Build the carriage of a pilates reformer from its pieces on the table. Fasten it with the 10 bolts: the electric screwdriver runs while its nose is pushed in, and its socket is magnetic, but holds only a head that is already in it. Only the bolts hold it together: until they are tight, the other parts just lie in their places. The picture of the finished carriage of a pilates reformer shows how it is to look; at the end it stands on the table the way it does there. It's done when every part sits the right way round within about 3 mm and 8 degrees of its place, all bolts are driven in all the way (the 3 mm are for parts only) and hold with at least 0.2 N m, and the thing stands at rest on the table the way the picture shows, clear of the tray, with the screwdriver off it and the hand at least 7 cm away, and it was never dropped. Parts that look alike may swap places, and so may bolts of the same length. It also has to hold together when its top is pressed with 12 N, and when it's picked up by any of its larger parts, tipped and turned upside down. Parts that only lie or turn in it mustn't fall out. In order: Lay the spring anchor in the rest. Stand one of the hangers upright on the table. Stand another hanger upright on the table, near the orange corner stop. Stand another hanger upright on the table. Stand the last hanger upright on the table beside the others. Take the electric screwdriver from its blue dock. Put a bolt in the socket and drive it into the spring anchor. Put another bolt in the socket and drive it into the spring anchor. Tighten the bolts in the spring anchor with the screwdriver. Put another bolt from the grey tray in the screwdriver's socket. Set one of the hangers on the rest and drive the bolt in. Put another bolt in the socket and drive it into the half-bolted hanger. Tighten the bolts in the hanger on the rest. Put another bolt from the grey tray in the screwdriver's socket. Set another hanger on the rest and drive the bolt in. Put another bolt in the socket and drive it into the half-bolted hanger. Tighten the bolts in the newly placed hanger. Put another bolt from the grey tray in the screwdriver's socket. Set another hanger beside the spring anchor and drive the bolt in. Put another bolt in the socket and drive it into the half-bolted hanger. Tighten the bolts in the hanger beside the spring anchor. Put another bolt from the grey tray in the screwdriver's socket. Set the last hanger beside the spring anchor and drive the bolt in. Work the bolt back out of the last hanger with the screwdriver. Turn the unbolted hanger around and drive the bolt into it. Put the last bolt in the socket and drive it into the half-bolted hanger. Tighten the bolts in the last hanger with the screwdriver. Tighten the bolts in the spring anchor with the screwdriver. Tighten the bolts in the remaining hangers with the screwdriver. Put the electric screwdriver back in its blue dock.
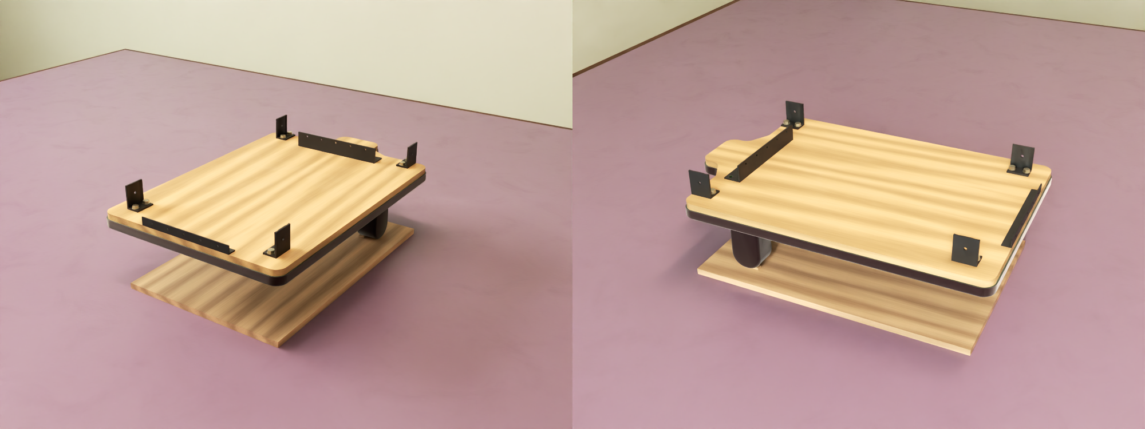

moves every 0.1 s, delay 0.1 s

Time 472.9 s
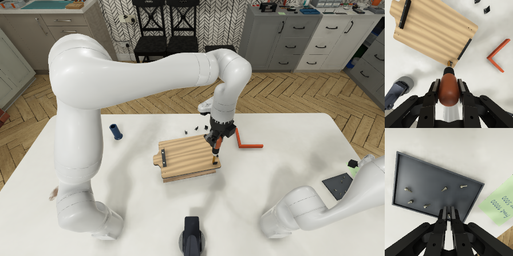C550 R690700325499600499580501559006e652555302 L525641347499600500576501565034e459540311

L500499501
hold
hold
hold
L500500500
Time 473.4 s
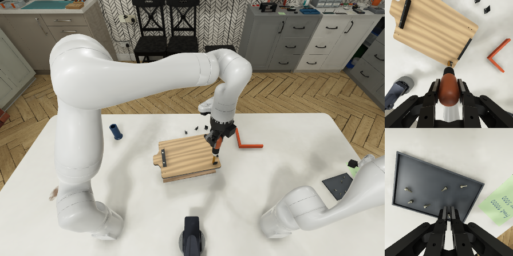C550 R690700325499600499580501559006e652555302 L525641347499600500576501565034e459540312

hold
hold
hold
hold
hold
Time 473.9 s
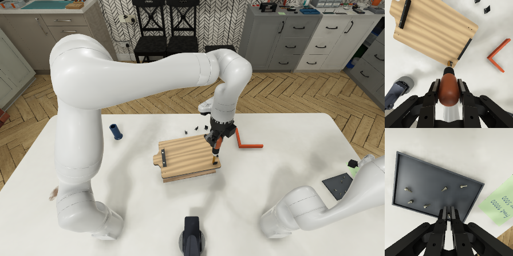C550 R690700325499600499580501559006e652555302 L525641347499600500576501565034e459540311

hold
hold
hold
hold
hold
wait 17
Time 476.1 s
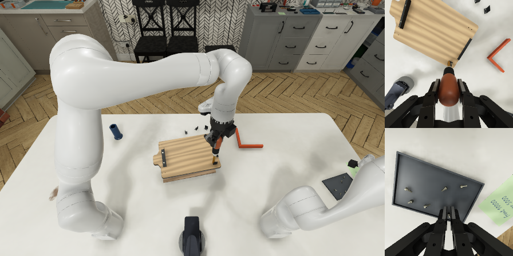C550 R690700325499600499580501559006e652555302 L525641347499600500576501565034e459540311

L500501500
L501503500
L501504499
L501505499
L500505500
L500505500
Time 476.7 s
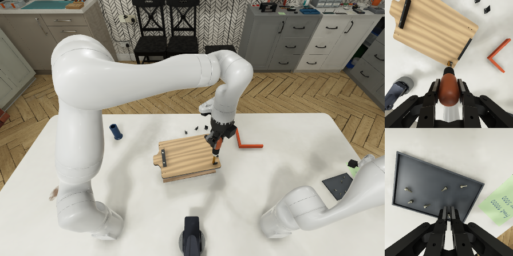C550 R690700325499600499580501559006e652555302 L525641347499600500576501565034e460540311

L500506500
hold
L500506499
L500506499
L500506499
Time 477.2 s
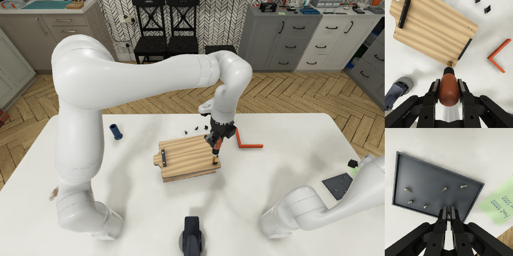C550 R690700325499600499580501559006e652555302 L525642347499600500576501565034e460540312

L500506499
L500506500
L500506500
L500506500500500500500
hold
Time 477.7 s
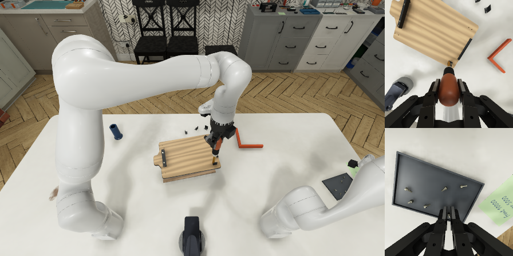C550 R690700325499600499580501559006e652555302 L525643347499600500576501565034e460540312

L500501499
L500497500
L500496499
R500500501 L500497500
R500499504
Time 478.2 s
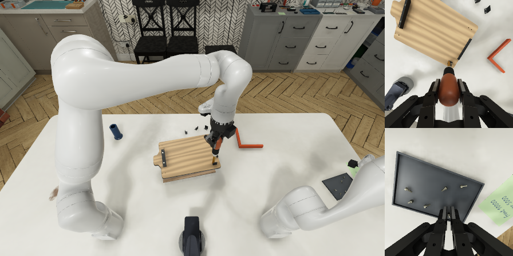C550 R690700325499600499580501559006e652555302 L525642347499600500576501565034e460540311

R500498508 L501498500
R500499510
R501501510
R501502507
R500502505
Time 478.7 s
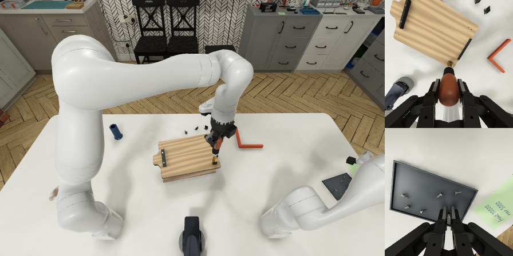C550 R690700329499600499580501559006e652556305 L525641347498600500576501565034e460540311

L500500500
R499501501500500500514
R499501500500500500506
hold
R501500500
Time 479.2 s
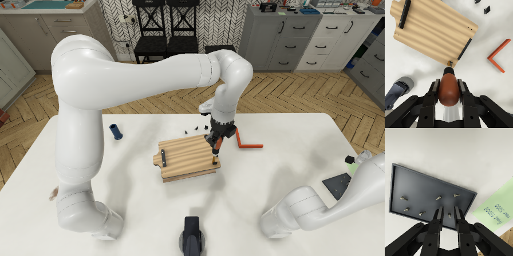C550 R690700330499600498580502559021e652556306 L525641347499600500576501565034e460540311

hold
hold
hold
hold
hold
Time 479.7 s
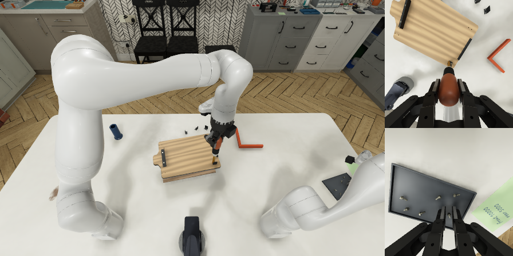C550 R690700330499600499580501559012e652556306 L525641347499600500576501565034e460540311

hold
hold
hold
hold
hold
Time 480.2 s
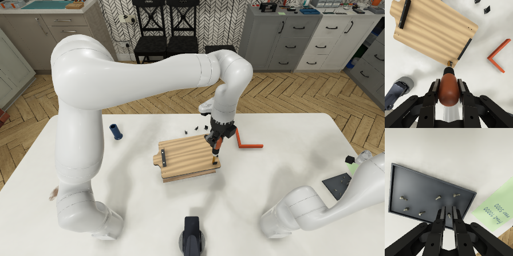C550 R690700330499600499580501559012e652556306 L525641347499600500576501565034e460540311

hold
hold
hold
hold
hold
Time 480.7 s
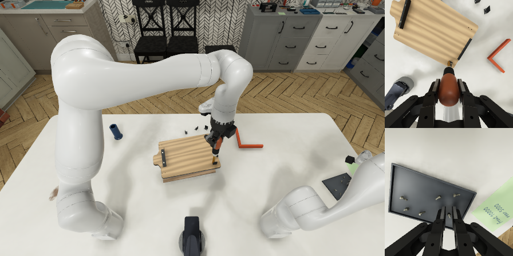C550 R690700330499600499580501559012e652556306 L525641347499600500576501565034e460540311

hold
hold
hold
hold
hold
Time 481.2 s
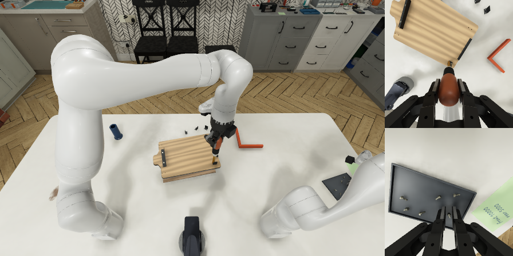C550 R690700330499600499580501559012e652556306 L525641347499600500576501565034e460540311

hold
hold
hold
hold
hold
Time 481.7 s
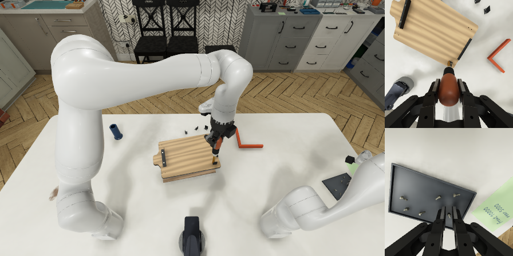C550 R690700330499600499580501559012e652556306 L525641347499600500576501565034e460540311

hold
hold
hold
hold
hold
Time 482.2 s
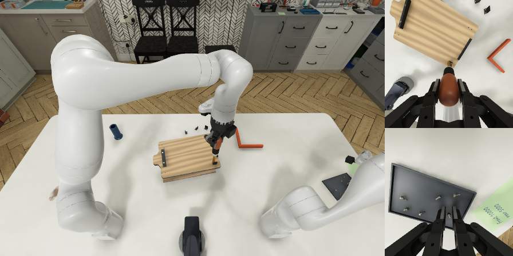C550 R690700330499600499580501559012e652556306 L525641347499600500576501565034e460540311

L500502500
L500506500
L500508500
hold
L500506500
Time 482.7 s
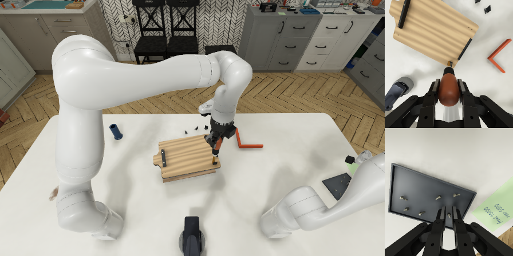C550 R690700330499600499580501559012e652556306 L525642347499600500576501565034e460540312

hold
L500506500
L500506500
L500506500
L500506500
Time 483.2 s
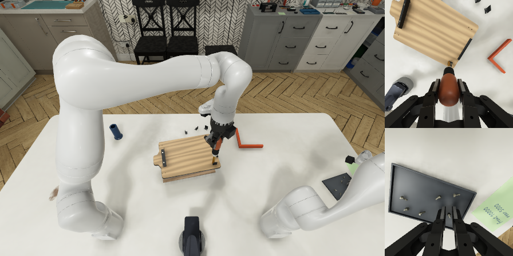C550 R690700330499600499580501559012e652556306 L525643347499600500576501565034e460540312

L500507500
hold
L500506499
hold
L500502499
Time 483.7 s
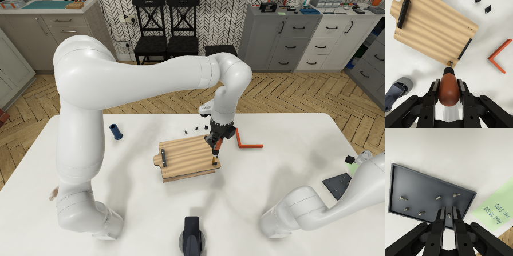C550 R690700330499600499580501559012e652556306 L525643347499600500576501566034e460541312

L500497499
L500495500
L500495500
hold
hold
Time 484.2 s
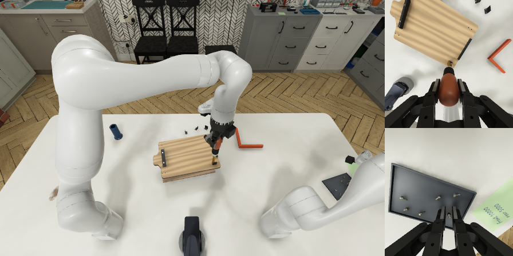C550 R690700330499600499580501559012e652556306 L525642347499600500576501565034e460540312

hold
hold
hold
hold
hold
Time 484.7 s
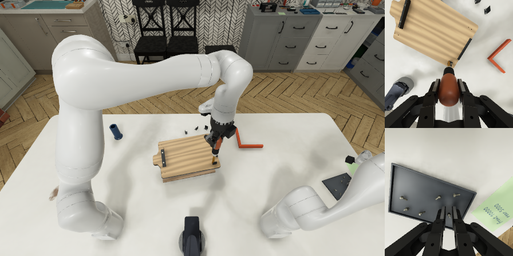C550 R690700330499600499580501559012e652556306 L525642347498600500576501565034e460540311

hold
hold
hold
hold
hold
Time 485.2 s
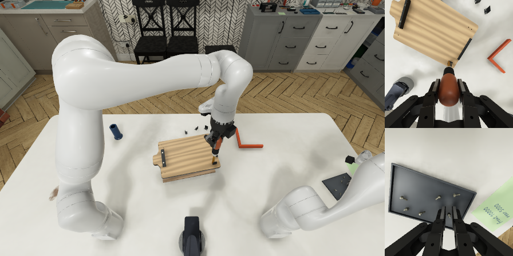C550 R690700330499600499580501559012e652556306 L525641347498600500576501565034e460540311

hold
hold
hold
hold
hold
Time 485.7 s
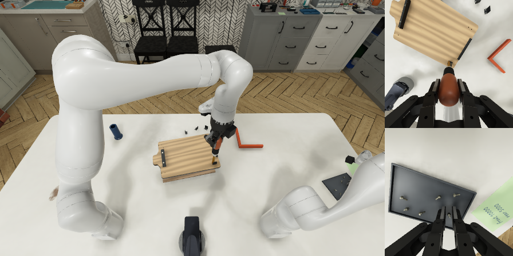C550 R690700330499600499580501559012e652556306 L525641347498600500576501565034e460540311

hold
hold
hold
hold
hold
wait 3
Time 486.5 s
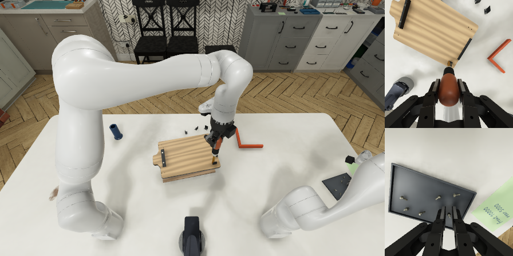C550 R690700330499600499580501559012e652556306 L525641347498600500576501565034e460540311

hold
hold
hold
hold
hold
